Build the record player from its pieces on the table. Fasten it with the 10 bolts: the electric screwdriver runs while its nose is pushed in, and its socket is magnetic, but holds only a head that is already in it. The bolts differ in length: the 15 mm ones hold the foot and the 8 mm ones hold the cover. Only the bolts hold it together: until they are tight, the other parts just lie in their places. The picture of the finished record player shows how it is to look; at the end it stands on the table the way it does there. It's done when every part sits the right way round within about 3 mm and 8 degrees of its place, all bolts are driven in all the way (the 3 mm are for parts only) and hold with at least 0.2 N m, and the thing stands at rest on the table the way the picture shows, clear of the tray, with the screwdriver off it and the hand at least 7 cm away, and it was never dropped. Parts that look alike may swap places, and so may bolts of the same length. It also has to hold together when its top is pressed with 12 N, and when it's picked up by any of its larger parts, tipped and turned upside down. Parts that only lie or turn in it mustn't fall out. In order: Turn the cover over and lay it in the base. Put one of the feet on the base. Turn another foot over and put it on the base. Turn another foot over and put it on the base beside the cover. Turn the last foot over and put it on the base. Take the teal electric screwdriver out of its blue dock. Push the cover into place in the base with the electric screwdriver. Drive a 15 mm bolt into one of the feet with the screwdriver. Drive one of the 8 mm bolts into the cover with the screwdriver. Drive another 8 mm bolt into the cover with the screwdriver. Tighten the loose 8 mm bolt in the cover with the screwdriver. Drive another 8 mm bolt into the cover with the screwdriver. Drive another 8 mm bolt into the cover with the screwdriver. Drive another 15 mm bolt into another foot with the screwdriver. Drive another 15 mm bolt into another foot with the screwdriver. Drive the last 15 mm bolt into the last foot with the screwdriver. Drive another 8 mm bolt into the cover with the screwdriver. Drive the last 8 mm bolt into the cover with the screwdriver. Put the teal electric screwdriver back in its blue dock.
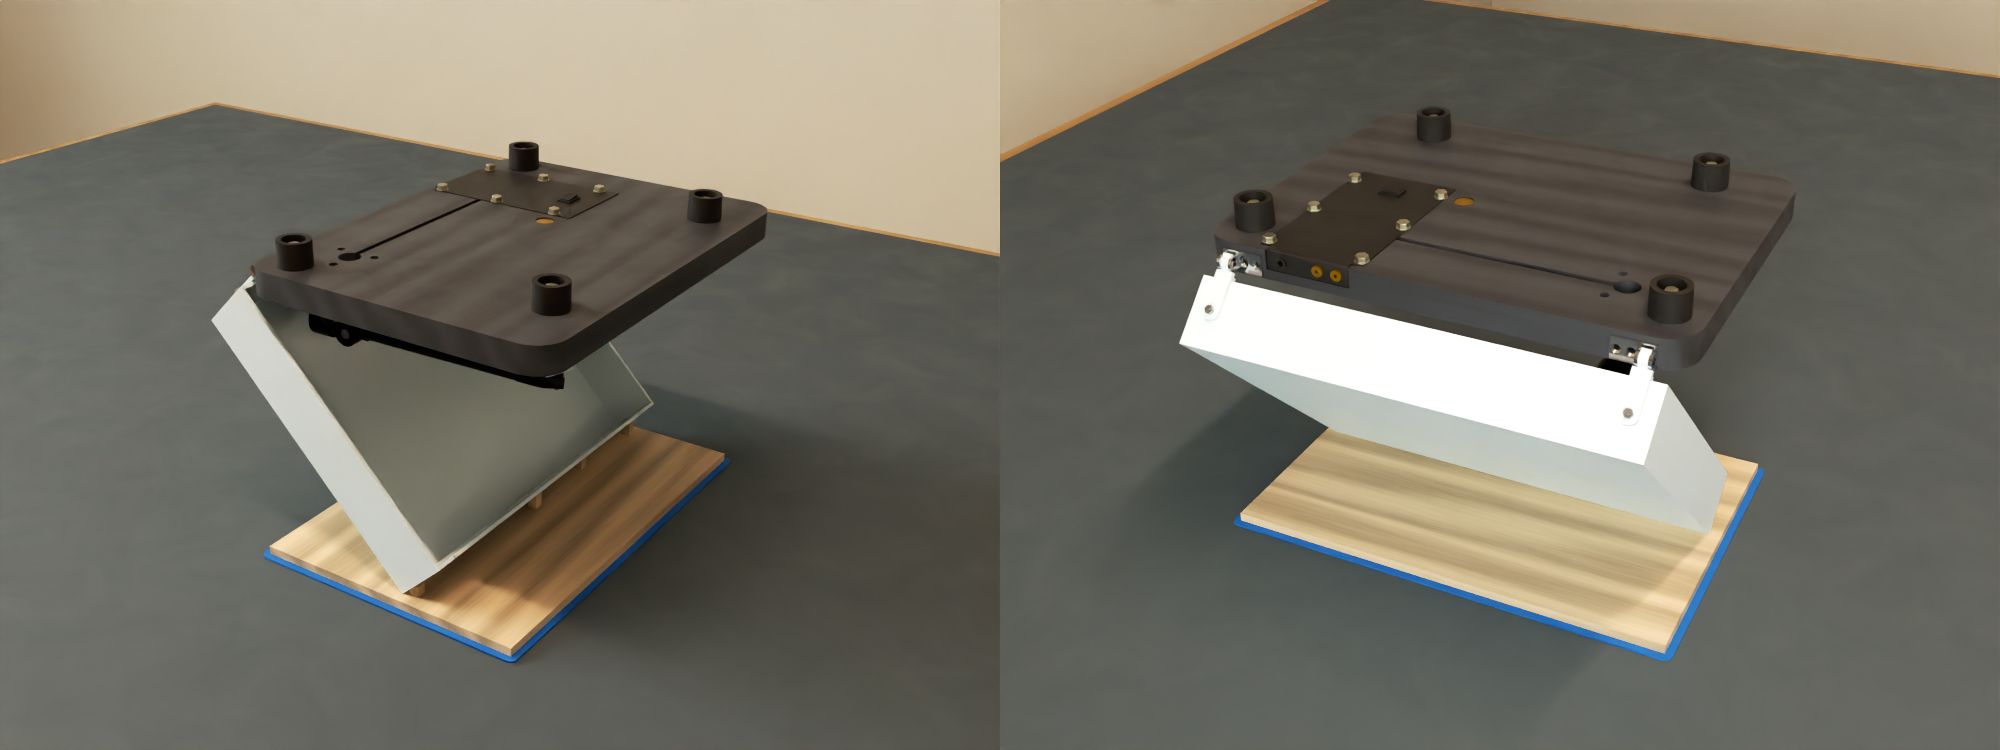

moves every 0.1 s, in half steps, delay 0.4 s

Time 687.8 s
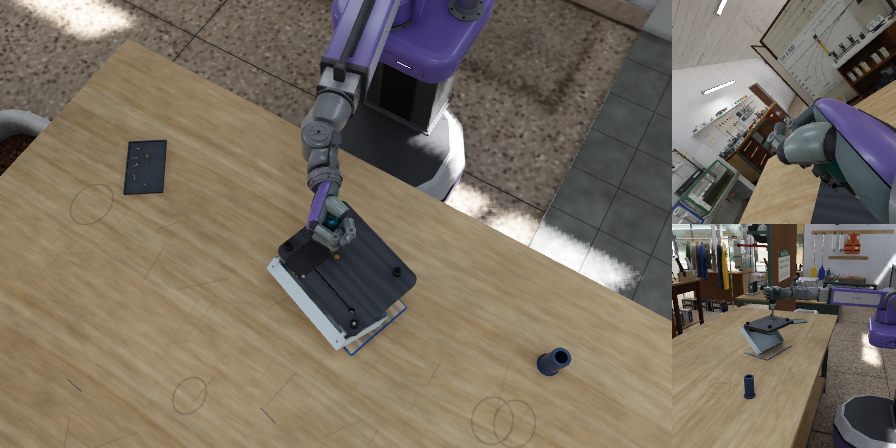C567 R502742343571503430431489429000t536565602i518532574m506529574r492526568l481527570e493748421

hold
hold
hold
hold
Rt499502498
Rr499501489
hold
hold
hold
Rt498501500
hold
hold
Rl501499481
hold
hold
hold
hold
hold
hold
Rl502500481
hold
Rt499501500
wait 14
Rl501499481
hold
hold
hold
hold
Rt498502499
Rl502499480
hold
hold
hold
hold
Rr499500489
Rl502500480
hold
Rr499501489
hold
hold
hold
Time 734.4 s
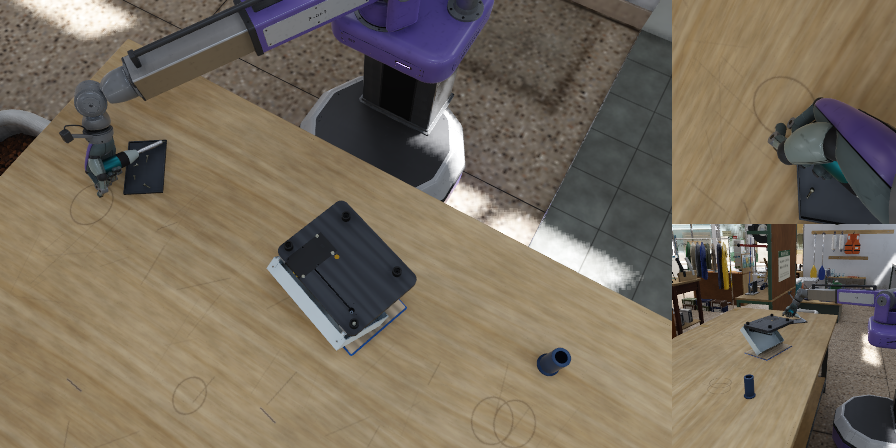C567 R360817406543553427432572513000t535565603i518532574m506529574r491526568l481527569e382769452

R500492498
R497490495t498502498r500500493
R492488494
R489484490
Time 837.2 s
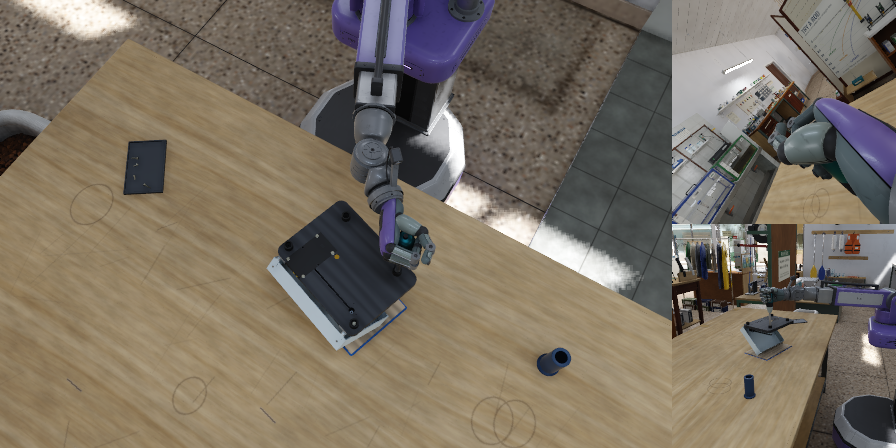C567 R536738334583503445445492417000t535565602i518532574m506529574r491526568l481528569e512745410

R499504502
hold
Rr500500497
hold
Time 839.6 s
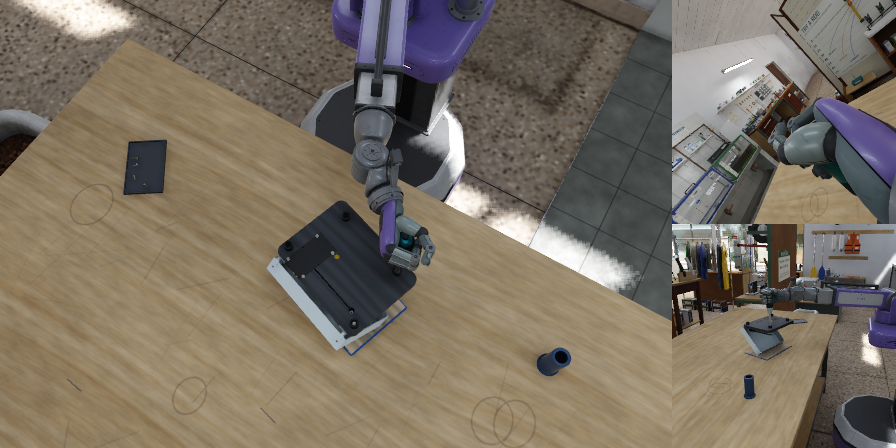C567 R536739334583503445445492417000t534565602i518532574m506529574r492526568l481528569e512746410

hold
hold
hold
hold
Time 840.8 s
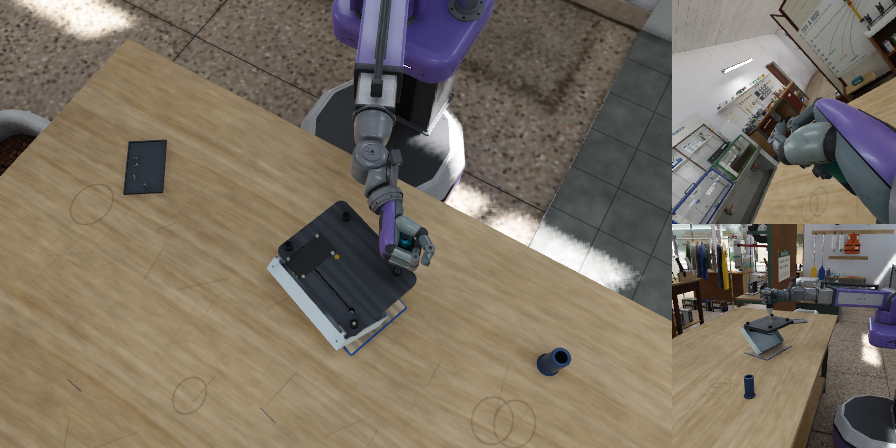C567 R536740334583503445445492417000t535565602i518532574m506529574r491526568l481528569e512746410

hold
hold
hold
hold
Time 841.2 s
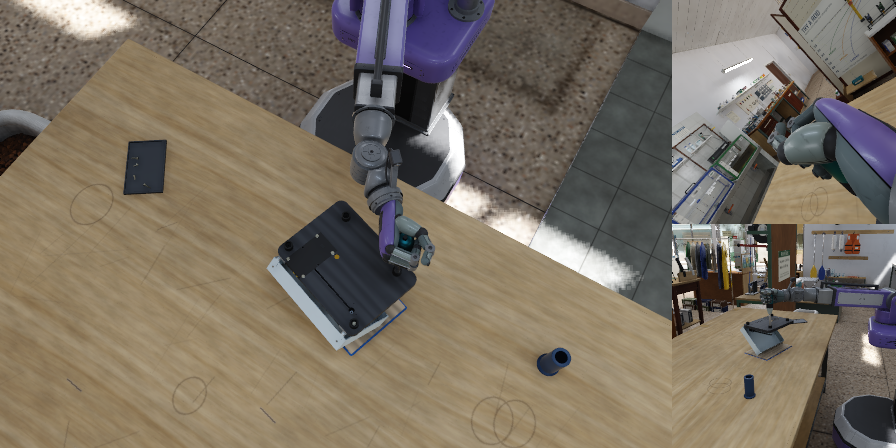C567 R536740334584503445445492417000t535565602i518532574m506529574r491526569l481527569e512746410

hold
Rl502500483
Rr500501496
hold
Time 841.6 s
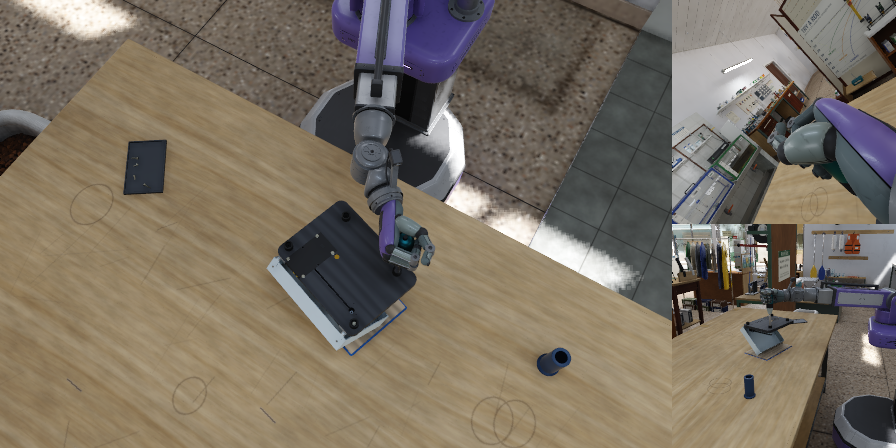C567 R536740334583503445445492417000t535565602i518532574m506529574r491526569l481527569e512746410

Rt499502498
hold
hold
Rr499500496
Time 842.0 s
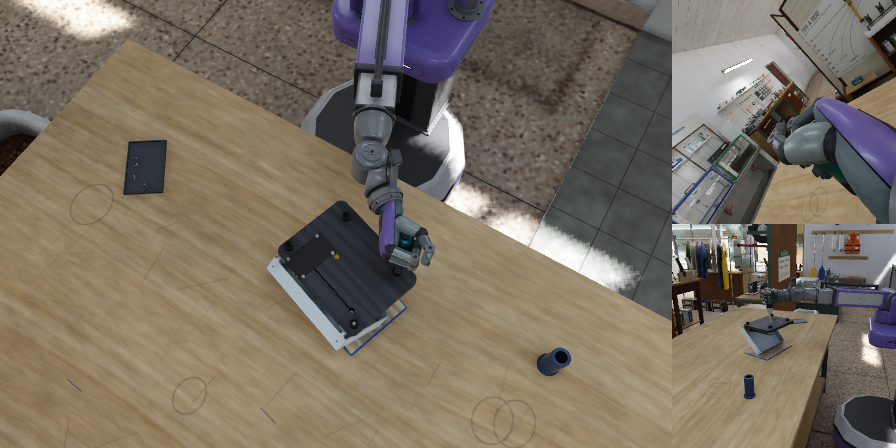C567 R536740334583503445445492417000t535565602i518532574m506529574r492526568l481528569e512746410

hold
Rt499501500l501500483
hold
hold
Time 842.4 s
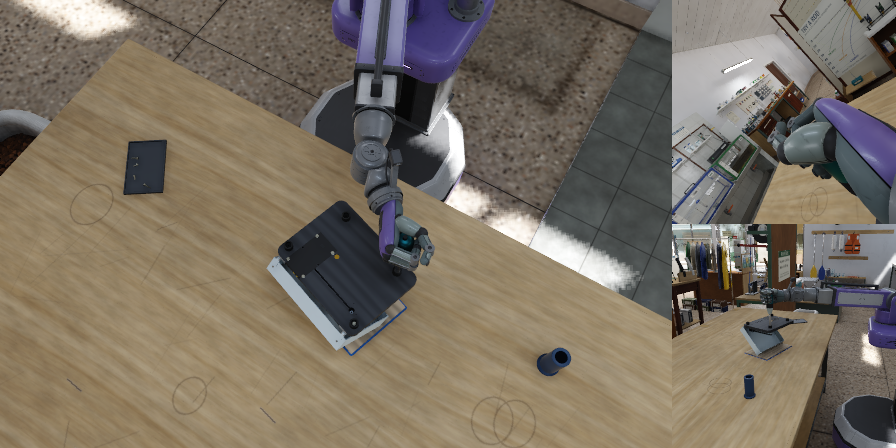C567 R536740334583503445445492417000t535566601i518532574m506529574r492526568l482528569e512746410

Rl501500484
hold
hold
hold
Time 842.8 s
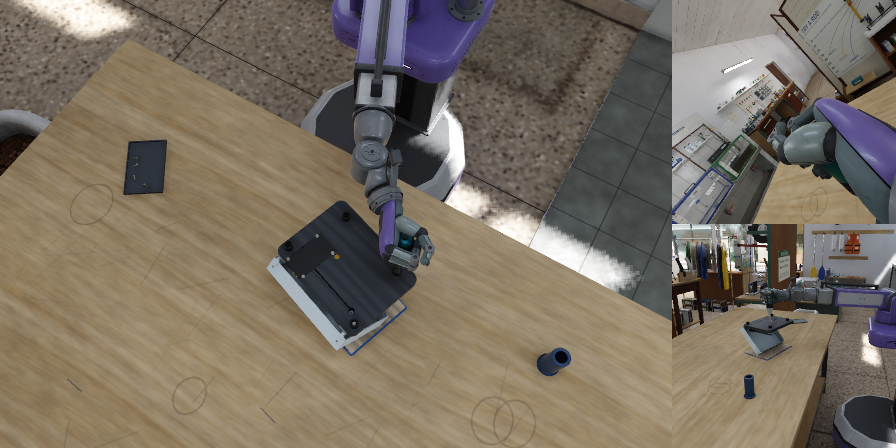C567 R536740334583503445445492417000t535566601i518532574m506529574r492526568l481528569e512746410

Rt499501500
hold
hold
hold
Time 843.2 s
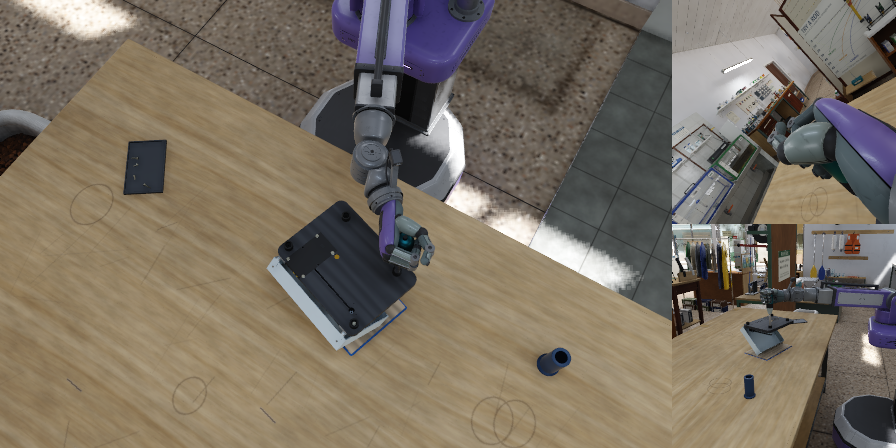C567 R536740334583503445445492417000t535565601i518532574m506529574r492526568l481528569e512746410

Rr499499496
hold
hold
hold
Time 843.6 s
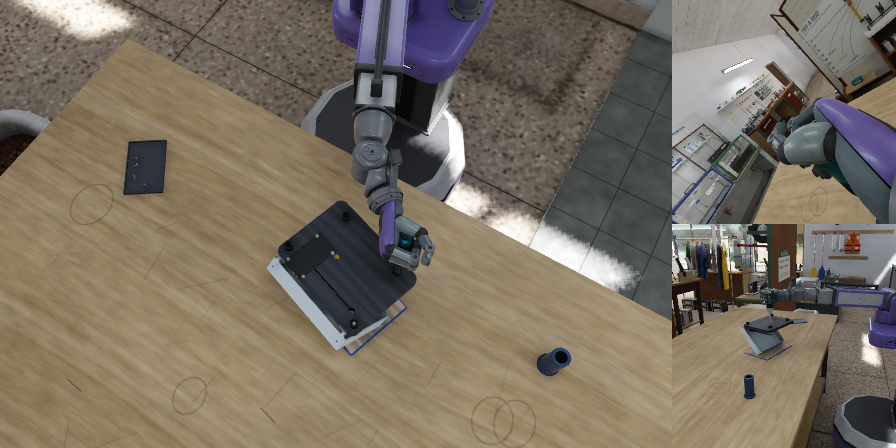C567 R536740334583503445445492417000t536565602i518532574m506529574r492526568l481528569e512746410

hold
Rr500500495
hold
hold
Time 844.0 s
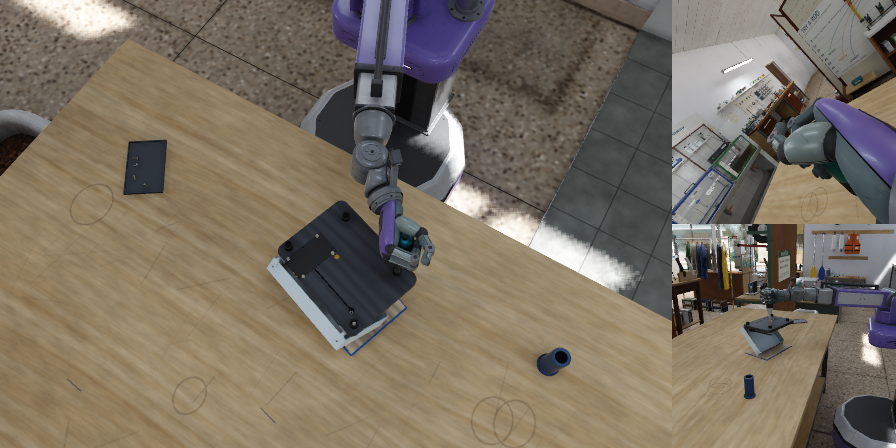C567 R536740334583503445445492417000t536565602i518532574m506529574r491526568l481528569e512746410

hold
hold
hold
Rt498502499
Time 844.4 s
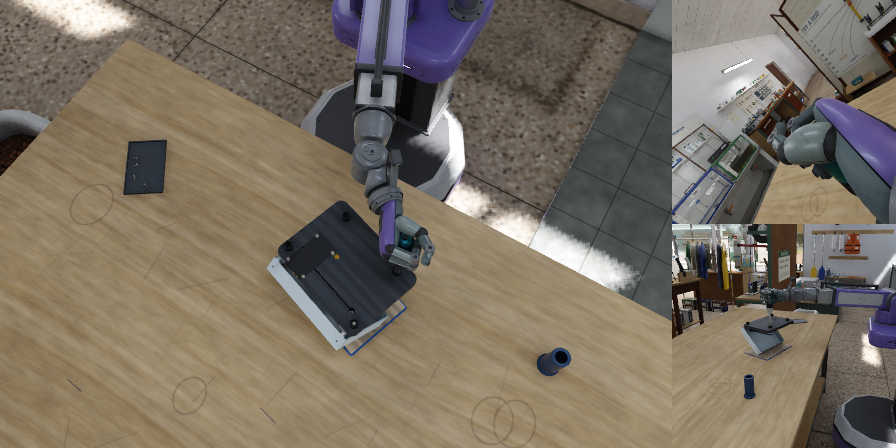C567 R536740334583503445445492417000t536565602i518532574m506529574r492526568l481528569e512746410

hold
hold
Rt499502499
hold
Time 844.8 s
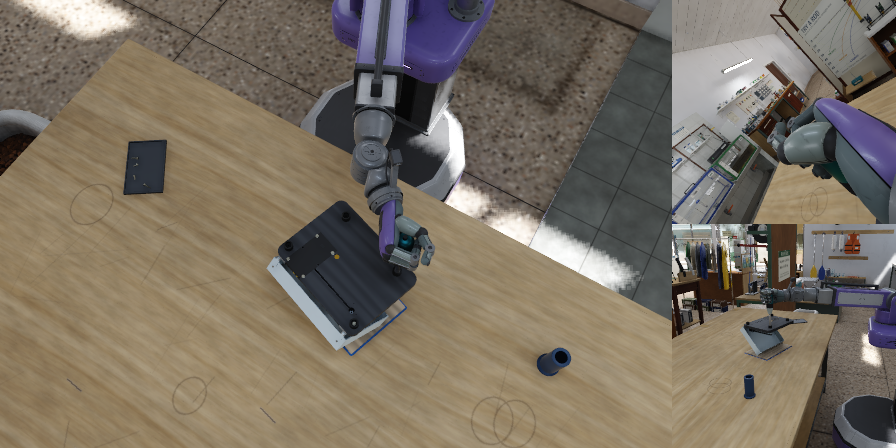C567 R536740334583503445445492417000t536565602i518532574m506529574r492526568l481528569e512746410

hold
hold
hold
Rr499501495
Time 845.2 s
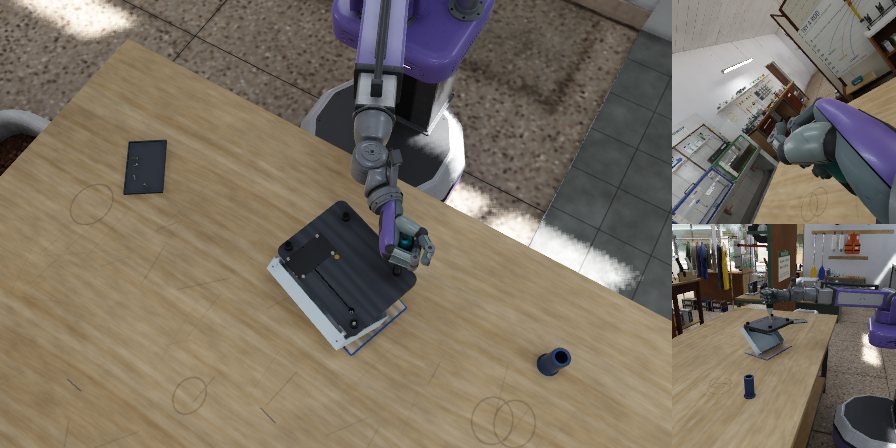C567 R536740334583503445445492417000t535565602i518532574m506529574r492526568l481528569e512746410

hold
hold
hold
hold
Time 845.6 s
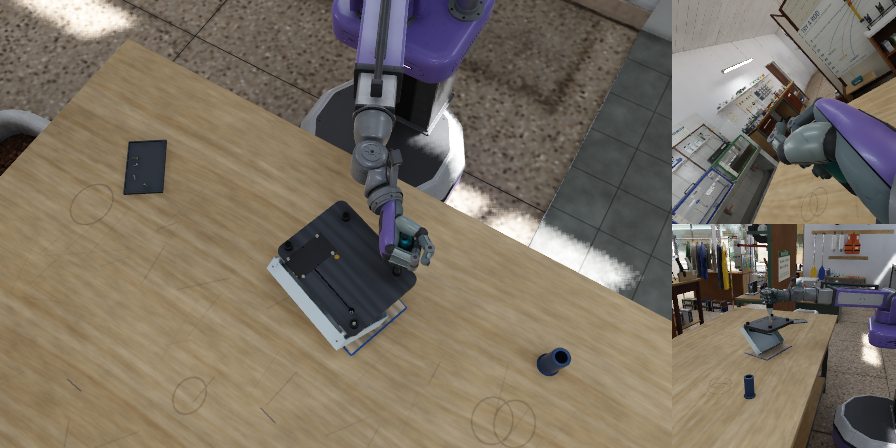C567 R536740334583503445445492417000t536565602i518532574m506529574r492526568l481528569e512746410

hold
hold
Rr499500495
Rl501500483
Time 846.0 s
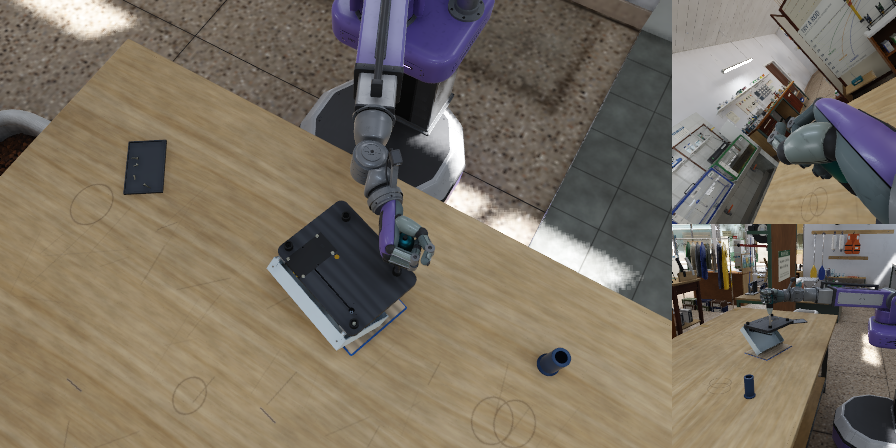C567 R536740334583503445445492417000t536565602i518532574m506529574r492526568l481528569e512746410

hold
Rt498502498
hold
hold
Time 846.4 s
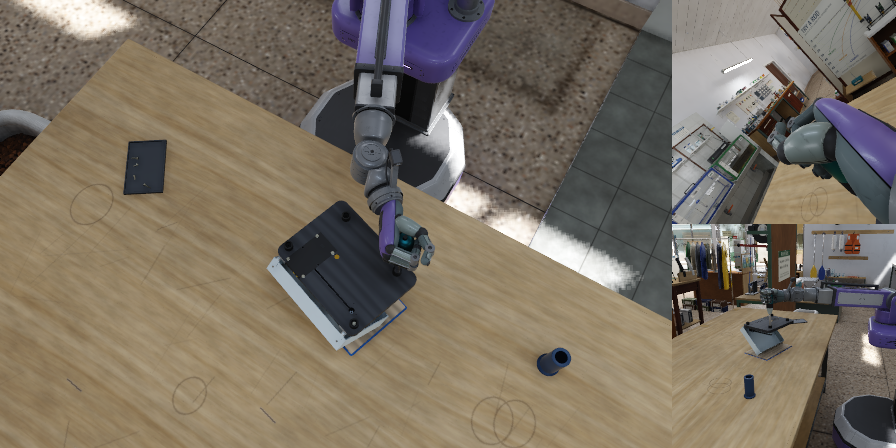C567 R536740334583503445445492417000t536565602i518532574m506529574r492526568l481528569e512746410

hold
Rt499501500
hold
hold
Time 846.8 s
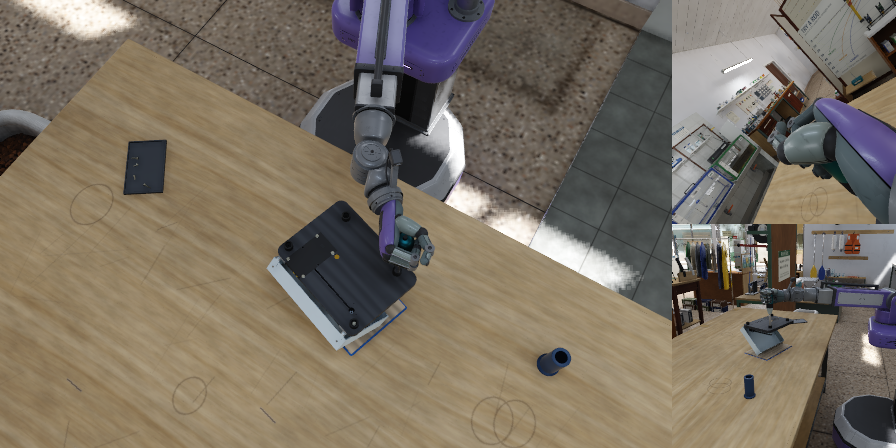C567 R536740334583503445445492417000t535566601i518532574m506529574r491526568l481528569e512746410

Rt499501500
hold
hold
Rt499501500
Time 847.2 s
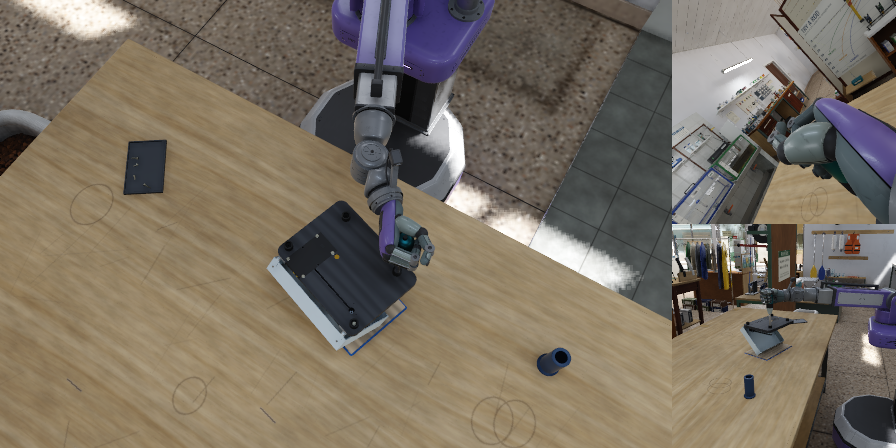C567 R536740334583503445445492417000t535566601i518532574m506529574r491526568l481528569e512746410

hold
hold
Rr500499496
hold
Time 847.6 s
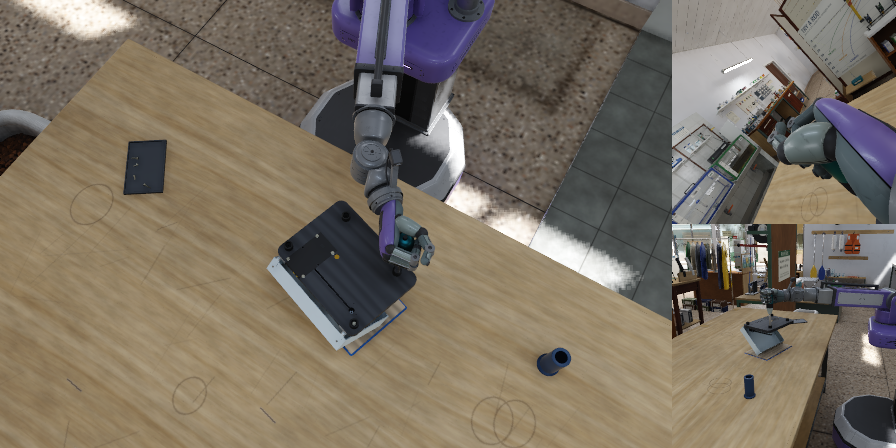C567 R536740334583503445445492417000t535565601i518532574m506529574r491526568l481528569e512746410

hold
hold
hold
hold
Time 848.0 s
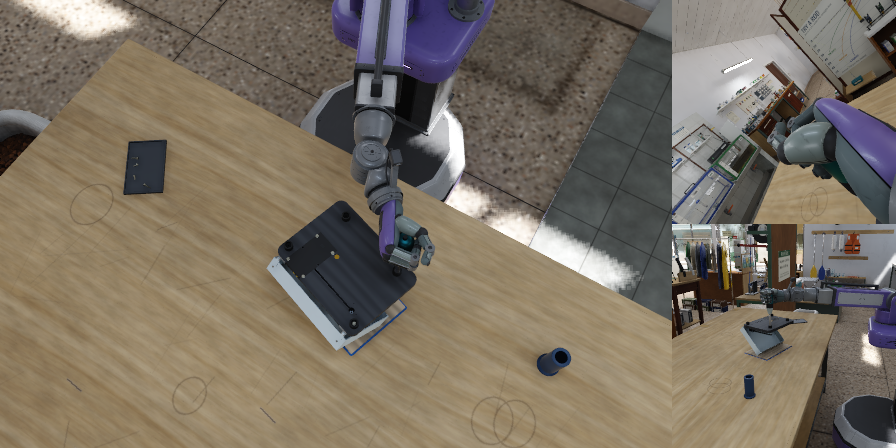C567 R536740334583503445445492417000t536565602i518532574m506529574r492526568l481528569e512746410

Rr499500495
hold
hold
hold
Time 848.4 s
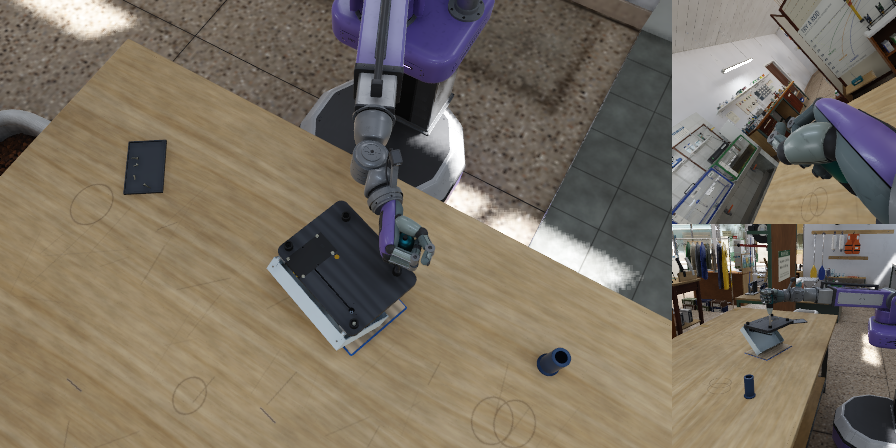C567 R536740334583503445445492417000t536565602i518532574m506529574r492526568l481528569e512746410

hold
hold
hold
Rr500501496
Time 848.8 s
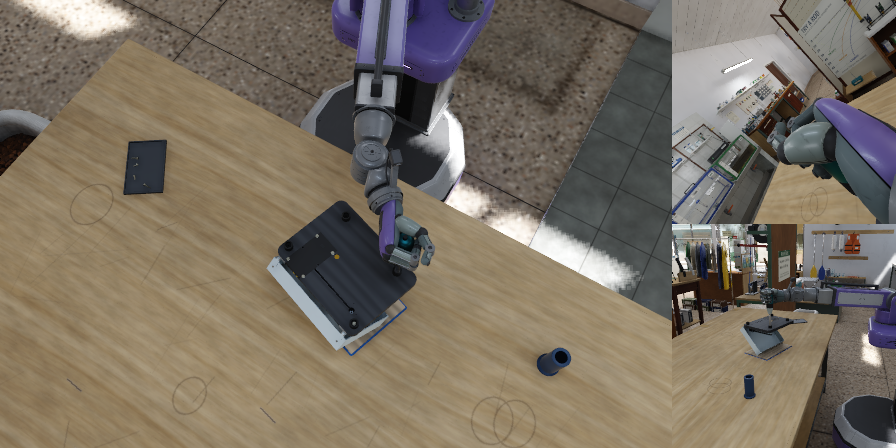C567 R536740334583503445445492417000t536565602i518532574m506529574r492526568l481528569e512746410

Rt498501499
R499500502
R499496502
R498490500
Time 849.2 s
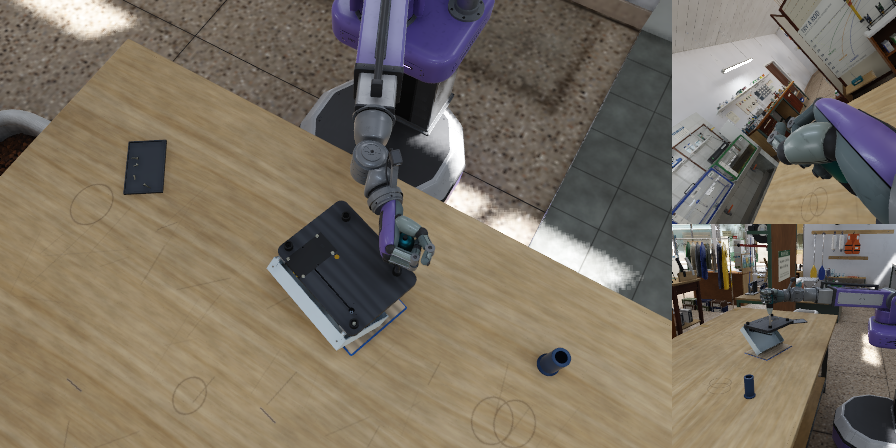C567 R536740334583503445445492417000t536565602i518532574m506529574r492526568l481528569e512746410

R494482501r499500495
R486476503498502499500
R473470507496504501500t499502499l502500483
R455472510495506505500
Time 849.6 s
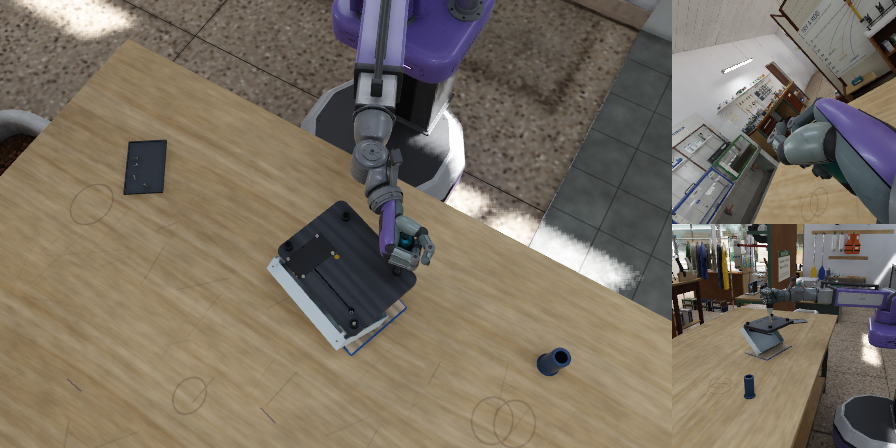C567 R536739335583503445445492417000t535565601i518532574m506529574r492526568l481528569e512746410

R435476511494510508500
R415482514492514508500
R401490517490516509500t499501500
R392496522490518509500
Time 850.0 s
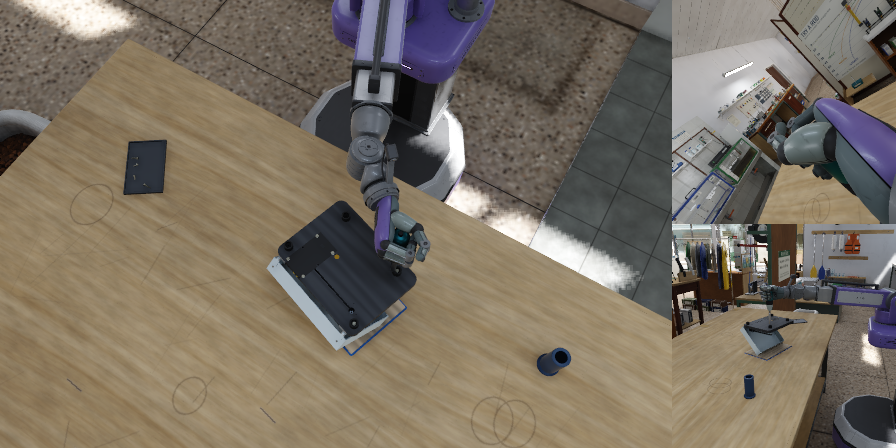C567 R532735335582502443444490418000t535565601i518532574m506529574r491526568l481527569e510743411

R390500522492518510500
R391502526492520508500r500500495
R392504528494522508500
R393506534493522506500
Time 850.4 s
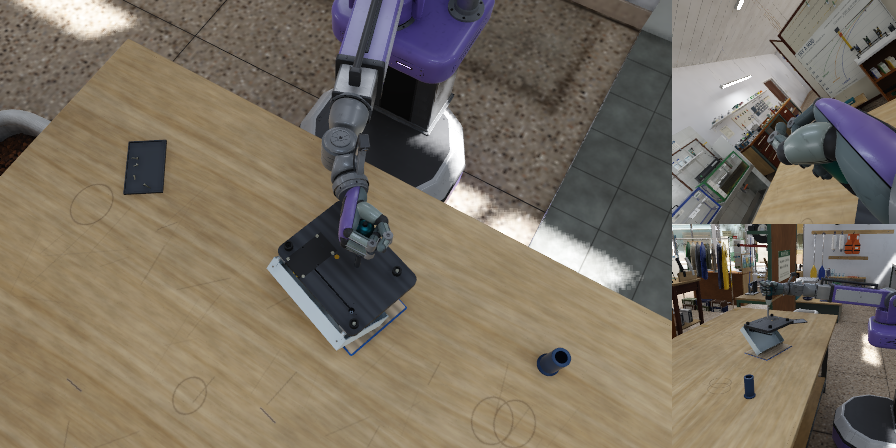C567 R515733337577503436437482424000t535565601i518532574m506529574r491526568l481527569e501742414

R395510535495522505500
R396516539497524503500t499502499
R399520540499524502500
R399522540498524500500
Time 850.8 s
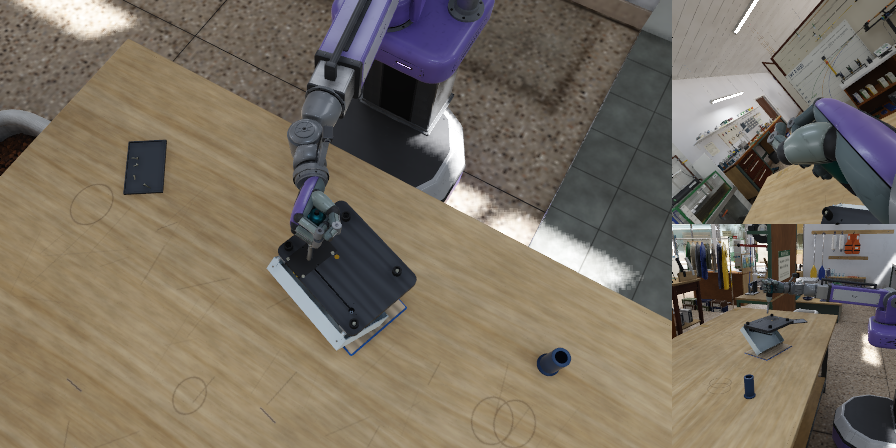C567 R493733342567503426429475435000t535565602i518532574m506529574r491526568l481527569e488744419

R399526540500526498500
R402530544501526498500t499501500r501500495
R404532545501524498500t499500500
R407534547501524496500l502500484
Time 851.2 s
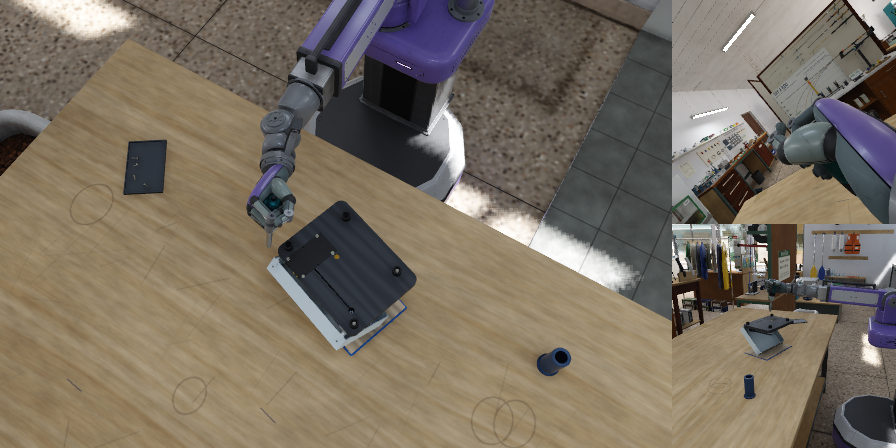C567 R471737349555502416420472447000t535565602i518532574m506529574r491526568l481527569e478748427

R409532546501524496500
R409534548503524495500
R409532548503522495500t498501500r500500495
R411532548502522493500
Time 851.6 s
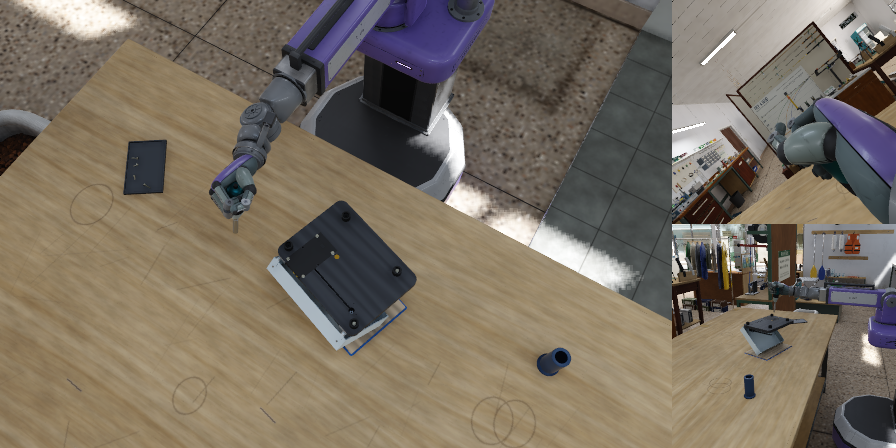C567 R451743357540501408412473461000t535565602i518532574m506529574r492526568l481527569e470753434

R409532548502522493500t498502499
R412532550500522494500l501500484
R412534552500522494500t498502499r499500495
R410534552502522493500
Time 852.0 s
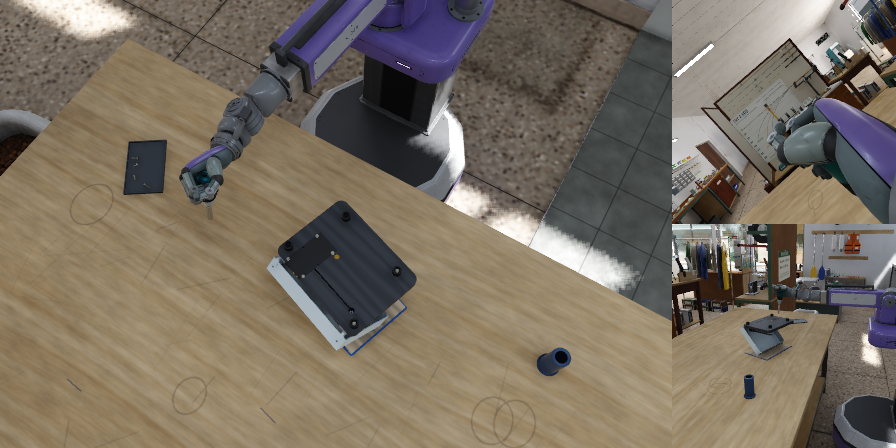C567 R432750367525500403406477475000t535565602i518532574m506529574r492526568l481527569e462758441

R408532553502522493500
R410528550500522494500t498502499l502500484
R412528550500522494500
R412530550502522493500
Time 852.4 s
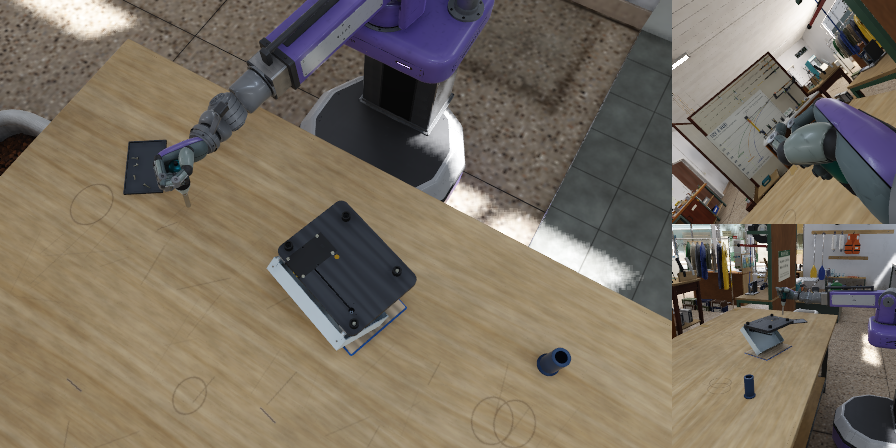C567 R413757377511499401402481490000t535565602i518532574m506529574r491526568l480527569e453763446

R410534550502522493500
R413532549502520493500t498502499r500500495
R419530548500520494500
R430532541501518496500r501500495
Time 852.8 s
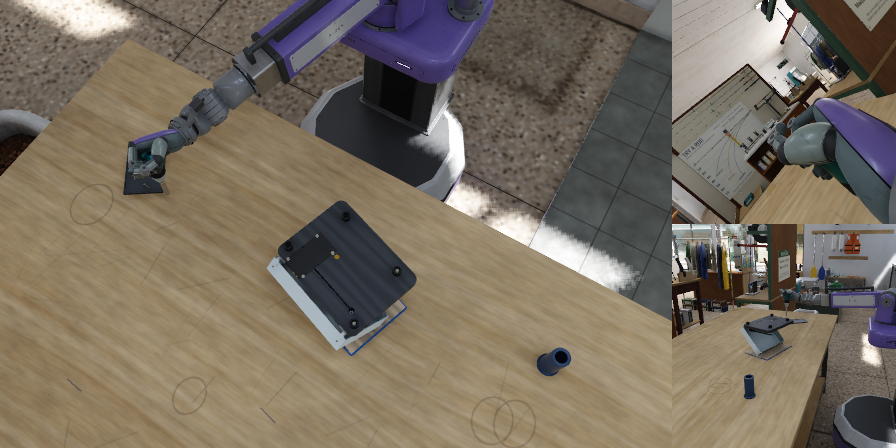C567 R394764387496499400401485504000t535565602i518532574m506529574r491526568l480527569e444768451

R448532530501514496500
R466526519
R481520513501506498500
R491514506
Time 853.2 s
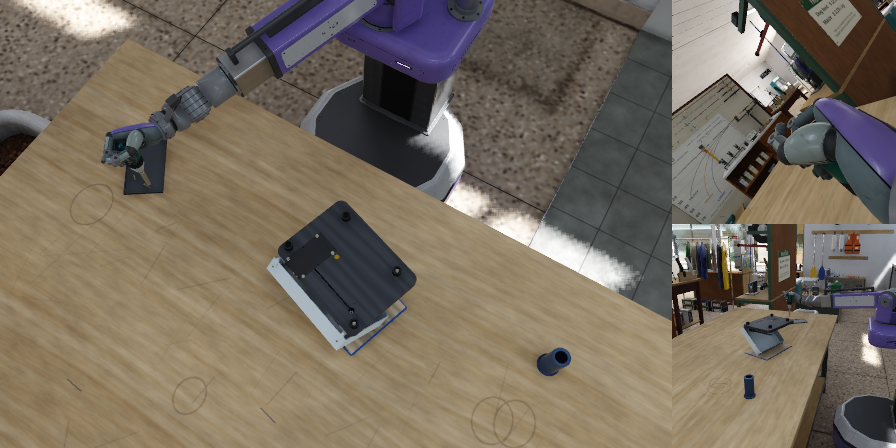C567 R377771397483500401402490517000t535565602i518532574m506529574r491526568l480527569e434772455

R499508502t498503499
hold
R502498501r500500496
hold
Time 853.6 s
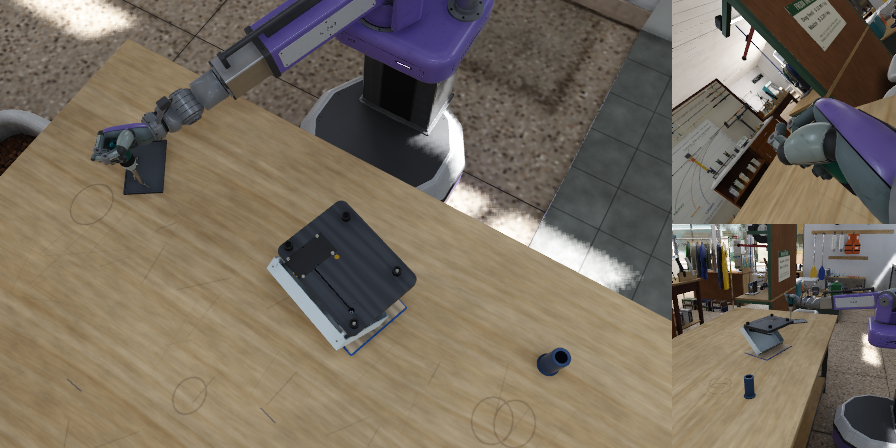C567 R370777400478500403403491522000t535565602i518532574m506529574r492526568l481527569e429777457

R502498500l502500483
Rt498502498
hold
Rr499500496
hold
Rt499501500
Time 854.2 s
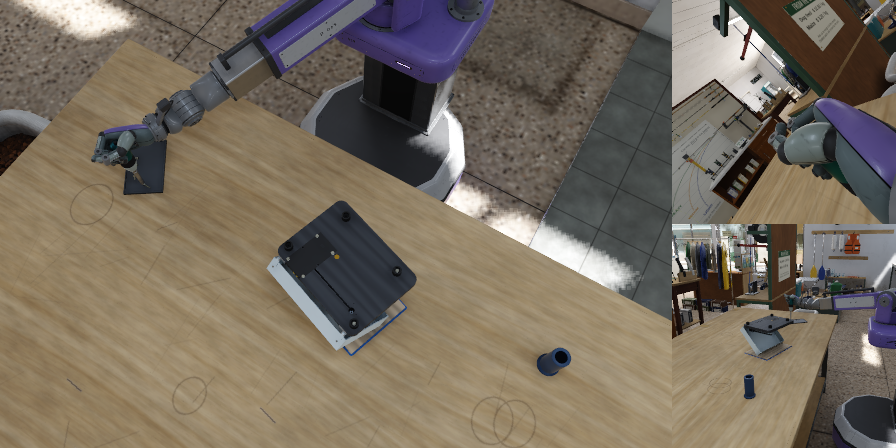C567 R370778400477500403403491523000t534565602i518532574m506529574r492526568l481527569e429778456

Rt500500501
hold
hold
hold
Rr500501496l502500484
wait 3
Rr500500495
hold
Rr501500495
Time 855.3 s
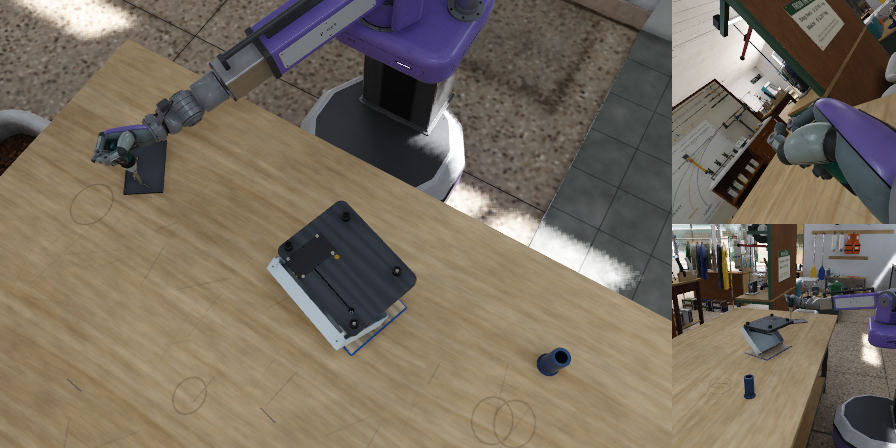C567 R370778400477500403403491523000t535565602i518532574m506529574r492526568l481527569e429778456

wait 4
Rr500500495
hold
hold
Rr499500495
hold
hold
R502500501502500500500
R502508501
R504514499
R502514500
R500510502
R500506502r500500495
R503502503502496500500
R506500507502490500500
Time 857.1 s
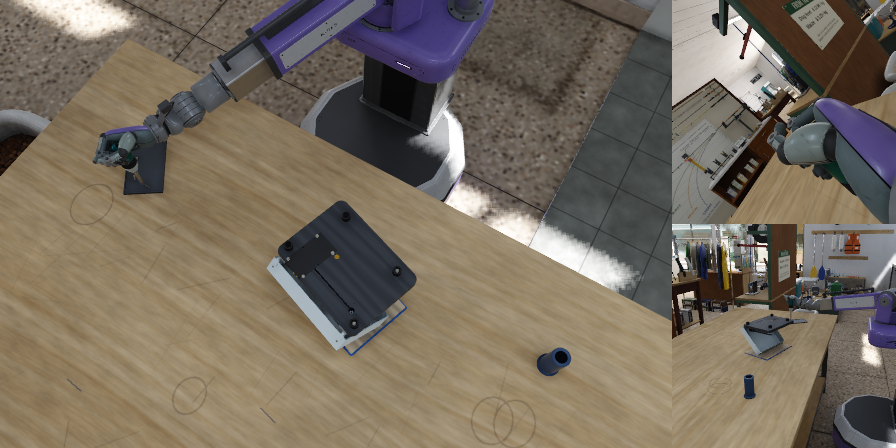C567 R370779400477501403403491523000t535565602i518532574m506529574r491526568l481527569e429779456

R509498512500482500500
R515498517500472500500t499501499r500500496
R518500520500466500500
R520500522502462500500
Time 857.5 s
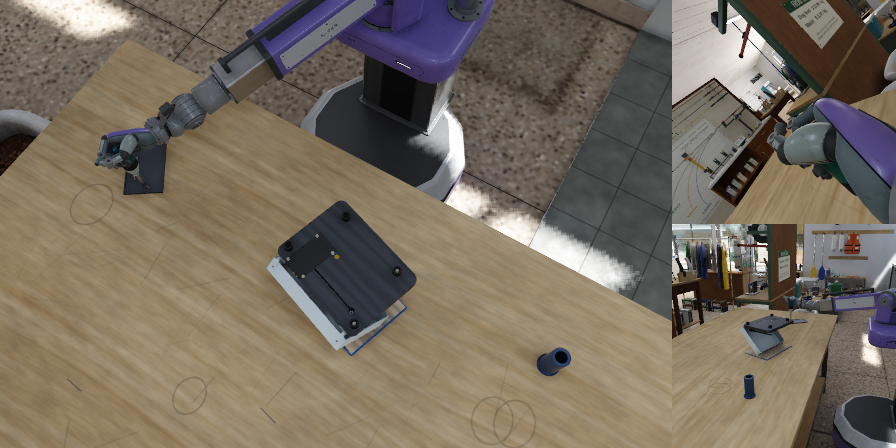C567 R370781400478501402403491522000t535565602i518532574m506529574r491526568l481527569e429781456

R521500524502462500500
R519502526502462500500
R519502526500462500500
R520500528500460500500t498501500
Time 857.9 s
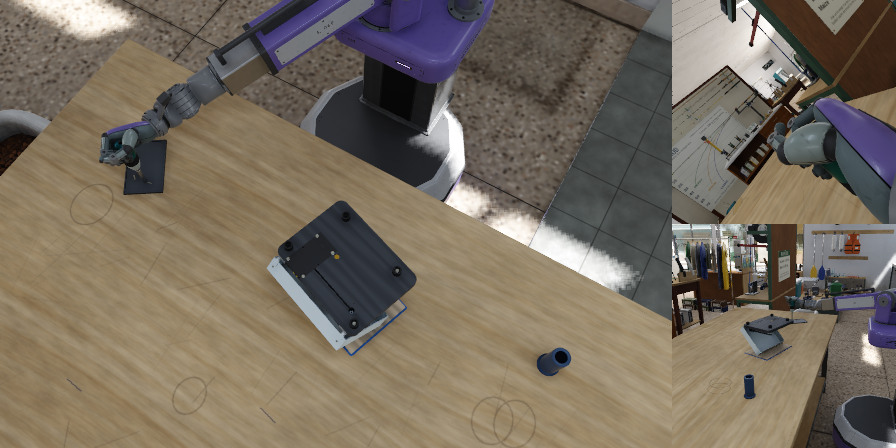C567 R373781403494501400401491506000t535565602i518532574m506529574r492526568l481527569e425781463

R518500529500460500500
R518498530500462500500t498501499
R520500530500462502500r500500495
R520500530500462502500t498502499
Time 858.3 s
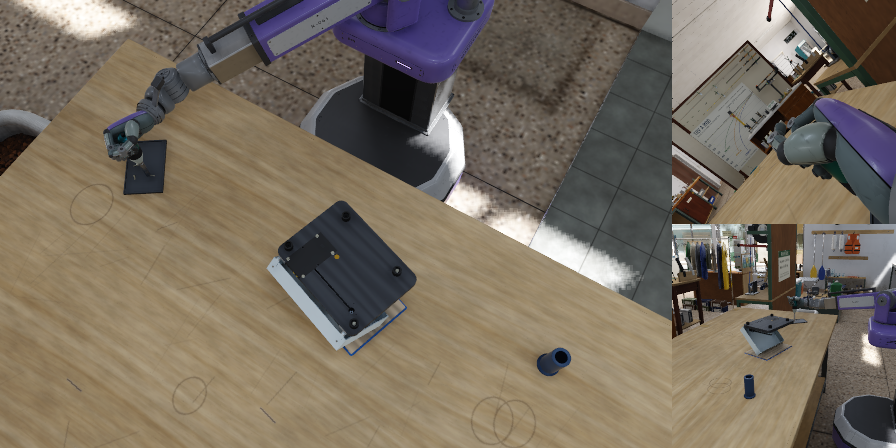C567 R378781407519501402402492480000t535565602i518532574m506529574r492526568l481528569e418781472

R518500530500460500500
R517500533500460500500
R515500535500460500500
R516500537500462500500
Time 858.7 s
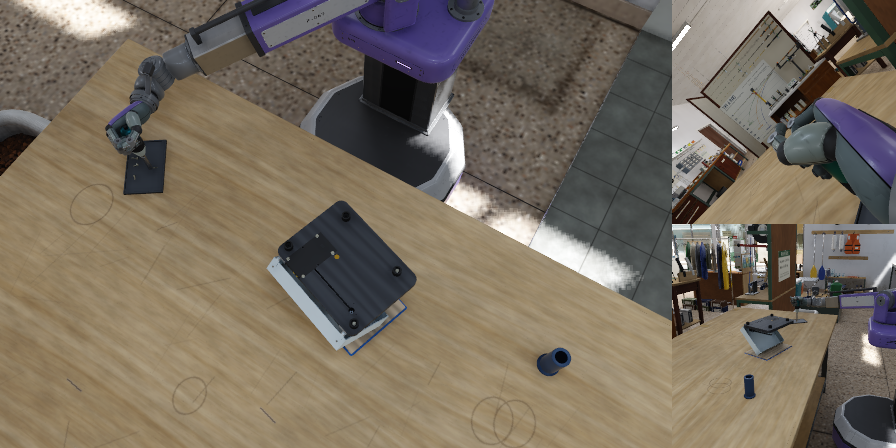C567 R383781413544502410410492457000t535565602i518532574m506529574r492526568l481528569e409781478

R516500537498462500500t498502499
R513500536498462500500
R511500536500462500500
R512498538500460500500
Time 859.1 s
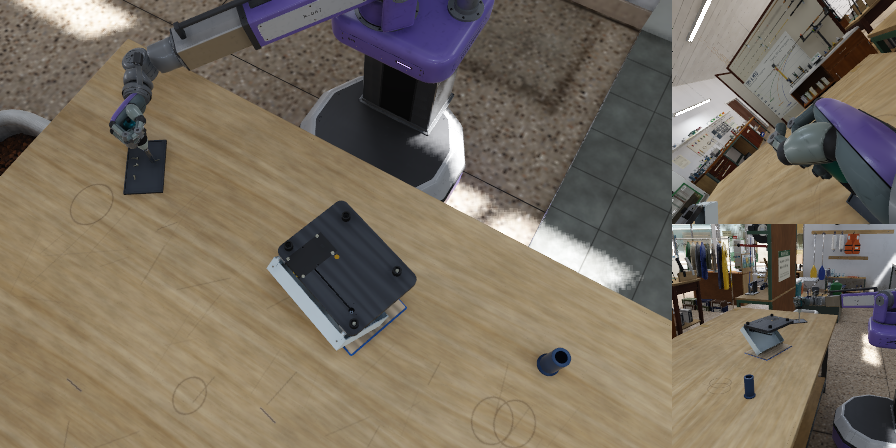C567 R388781419565502424425492435000t535565602i518532574m506529574r492526568l481528569e399781482

R511498536500464500500
R507500529498472499500
R507500521498480499500l501500484
R508500515t497503499
